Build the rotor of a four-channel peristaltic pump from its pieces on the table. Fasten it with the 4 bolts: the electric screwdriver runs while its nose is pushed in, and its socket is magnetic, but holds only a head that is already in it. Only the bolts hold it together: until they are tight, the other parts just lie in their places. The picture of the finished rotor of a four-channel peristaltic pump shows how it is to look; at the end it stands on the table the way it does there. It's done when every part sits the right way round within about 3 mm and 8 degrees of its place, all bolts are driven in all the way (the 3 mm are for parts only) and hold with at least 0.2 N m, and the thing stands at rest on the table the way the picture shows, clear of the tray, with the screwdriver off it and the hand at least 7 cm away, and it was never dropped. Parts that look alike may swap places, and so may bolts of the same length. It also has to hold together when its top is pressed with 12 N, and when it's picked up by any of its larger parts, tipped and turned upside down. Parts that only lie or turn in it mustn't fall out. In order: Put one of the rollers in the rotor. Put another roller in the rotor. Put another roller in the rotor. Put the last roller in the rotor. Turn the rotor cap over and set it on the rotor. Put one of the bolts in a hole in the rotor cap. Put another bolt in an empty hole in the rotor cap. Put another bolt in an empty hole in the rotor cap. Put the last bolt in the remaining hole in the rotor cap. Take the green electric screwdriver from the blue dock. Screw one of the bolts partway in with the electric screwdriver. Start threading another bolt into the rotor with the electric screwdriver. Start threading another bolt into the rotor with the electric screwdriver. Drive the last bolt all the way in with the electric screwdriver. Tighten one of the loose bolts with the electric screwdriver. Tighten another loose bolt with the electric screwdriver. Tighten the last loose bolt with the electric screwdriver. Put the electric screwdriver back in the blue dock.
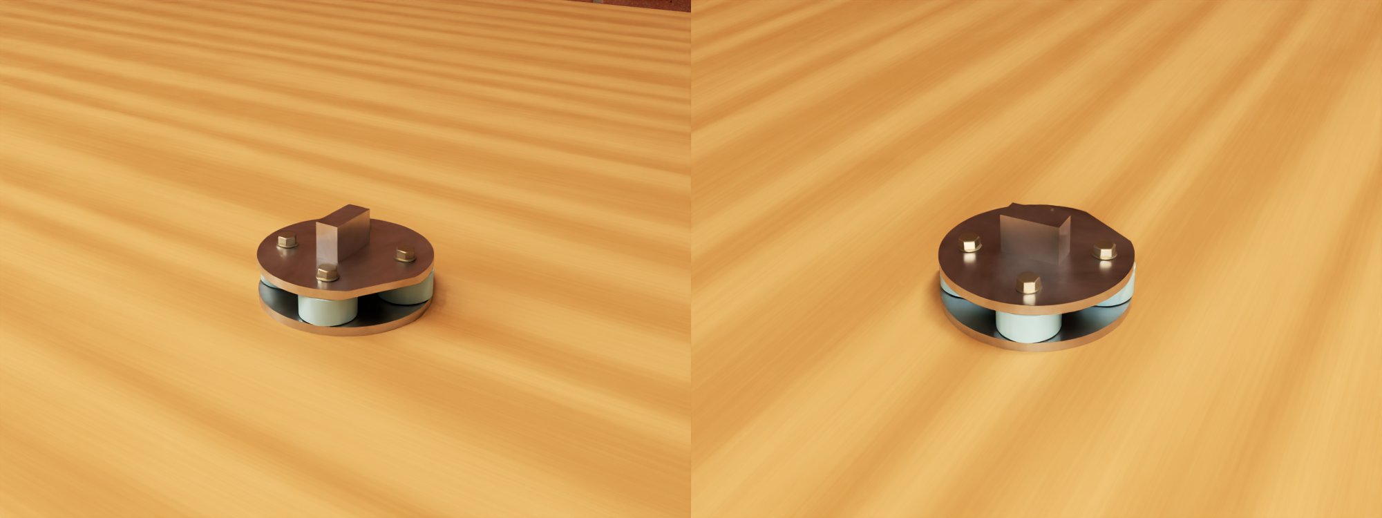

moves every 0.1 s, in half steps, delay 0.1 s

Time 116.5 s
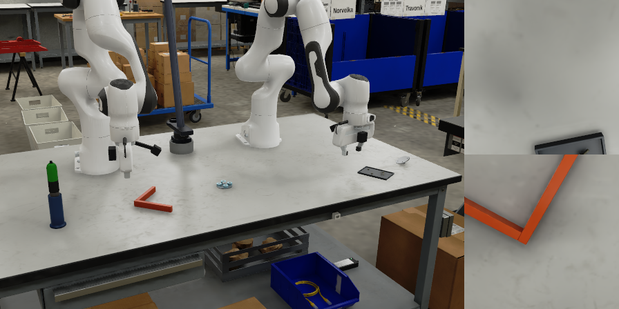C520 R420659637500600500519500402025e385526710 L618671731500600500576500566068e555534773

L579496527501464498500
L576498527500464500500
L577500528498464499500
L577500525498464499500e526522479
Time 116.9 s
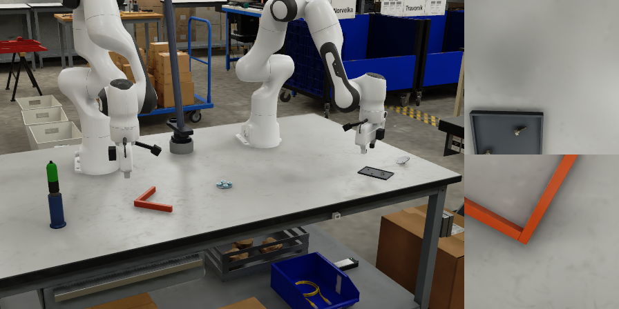C520 R420659637500600500519500402025e385526710 L634671737500600500555500584068e561537770

L577500528500464500500
L582498529500464500500
L581500530501464498500
L579502529501464498500
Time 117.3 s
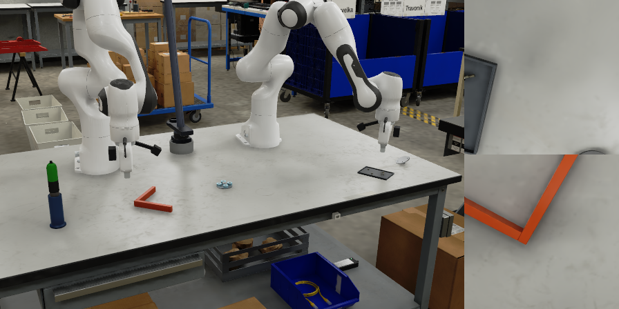C520 R420659637500600500519500402025e385526710 L651670743500600500530500595068e567542766

L576504527500468500500
L568510524498472499500
L553516519498480499500
L529520510500490500500
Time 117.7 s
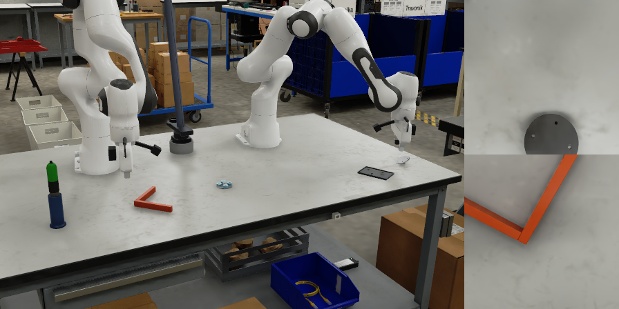C520 R420659637500600500519500402025e385526710 L667672749500600500506500600068e575549763

L513520506
hold
L500504500
hold
